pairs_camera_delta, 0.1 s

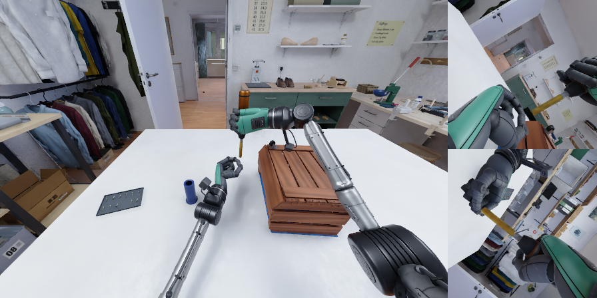R 31 -100 532, -50 -35 79, -84 41 -35, 0, tips 35 63 103, 20 37 68, 6 35 69, -9 32 65, -22 30 62. L 64 45 565, 85 -43 31, 50 47 -72, 0, tips 17 -42 105, 19 -50 107, 6 -45 63, -10 -43 56, -22 -42 51. Base. Head 0 23. Camera 1265, 0 -84 -55

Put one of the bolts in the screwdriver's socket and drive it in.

R: position x=+0 y=-1 z=-1 rotation rx=-0.3 ry=+0.1 rz=-0.1 thumb thumb_x=-1 thumb_y=+2 thumb_z=-1 index index_x=+0 index_y=+9 index_z=-13 middle middle_x=-1 middle_y=+11 middle_z=-10 ring ring_x=-1 ring_y=+10 ring_z=-13 little little_x=-1 little_y=+11 little_z=-15 | L: position x=+0 y=+0 z=+0 thumb thumb_x=+2 thumb_y=-8 thumb_z=-4 index index_x=+2 index_y=+9 index_z=-6 middle middle_x=+0 middle_y=+0 middle_z=+0 ring ring_x=+0 ring_y=+0 ring_z=+0 little little_x=+0 little_y=+0 little_z=+0 | base forward=+0 left=+0 turn_left=+0.0
